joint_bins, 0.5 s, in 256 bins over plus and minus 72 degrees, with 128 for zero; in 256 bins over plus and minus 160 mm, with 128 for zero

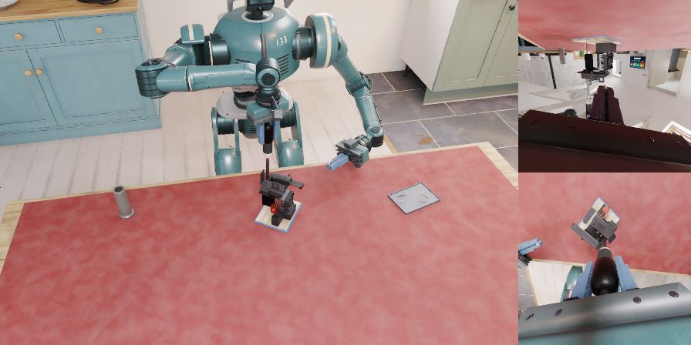R joints 105 22 -89 103 -76 93 -119, 400 -35 287, 0 0 -100, 34 -94 0, 34. L joints -23 36 4 112 118 -53 78, 359 189 103, 45 -88 -12, 88 42 23, 3. Torso joints 382. Base. Camera 1342 -214 1029, -73 12 -68, 17 99 -1

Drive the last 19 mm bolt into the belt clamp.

128 128 128 128 128 128 128 0 125 124 119 129 128 139 139 13 128 128 128 128
